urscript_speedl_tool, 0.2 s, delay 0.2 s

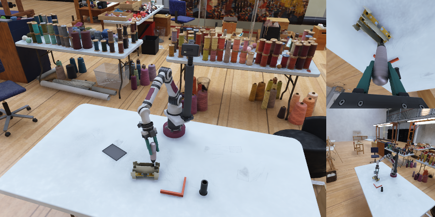R -54 973 1034, 22 92 -32, 81 0 58, 36. Camera 1174, 0 55 84, 100 0 0

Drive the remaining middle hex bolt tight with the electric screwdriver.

speedl(in_tool([0.003, -0.001, 0.010, 0.00, 0.00, 0.00]), a=5)
rq_move(255)
